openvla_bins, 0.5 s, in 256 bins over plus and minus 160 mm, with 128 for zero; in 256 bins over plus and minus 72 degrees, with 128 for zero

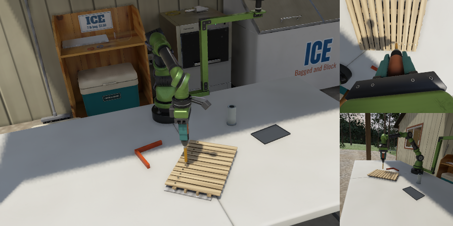R 53 77 1235, 8 87 49, -16 50 -85, 33. Camera 1622, -8 -87 -49

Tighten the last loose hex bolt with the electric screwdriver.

107 157 104 130 145 138 0
